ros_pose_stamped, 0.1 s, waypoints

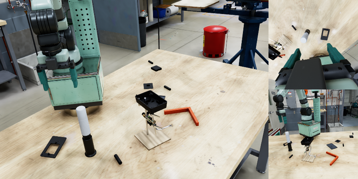R 367 25 328, 0 0 -100, 0 -100 0, 94. Camera 1174 269 727, -87 2 -49, 7 99 -9
pose: {position: {x: 0.3674, y: 0.0254, z: 0.3280}, orientation: {x: -1.000, y: 0.001, z: -0.001, w: 0.000}}
gripper: {position: 0.0940}

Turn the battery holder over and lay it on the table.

pose: {position: {x: 0.3593, y: 0.0779, z: 0.3375}, orientation: {x: -1.000, y: 0.001, z: -0.001, w: 0.000}}
